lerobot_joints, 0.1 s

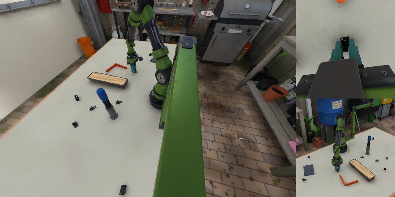R joints 33 29 -11 115 -1 42 -49, 281 -253 22, 0 0 -100, -22 -98 0, 17. Camera -3 427 540, 14 -60 -78, -97 -23 0
{"j1.pos": 33.1, "j2.pos": 29.2, "j3.pos": -10.7, "j4.pos": 115.2, "j5.pos": -1.4, "j6.pos": 42.3, "j7.pos": -48.5, "grip.pos": 18}

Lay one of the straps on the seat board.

{"j1.pos": 32.9, "j2.pos": 28.4, "j3.pos": -10.9, "j4.pos": 115.1, "j5.pos": -2.0, "j6.pos": 43.5, "j7.pos": -48.6, "grip.pos": 0}
